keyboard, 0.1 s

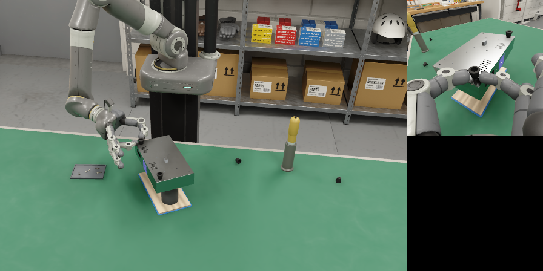R -189 880 1252, 83 20 -53, -56 14 -82, 13, tips 0 -20 158, 30 103 172, 0 16 159, -30 103 173. Base. Camera 1031, 2 56 83, 100 -3 0

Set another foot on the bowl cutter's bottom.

> z9 middle 0 1 0
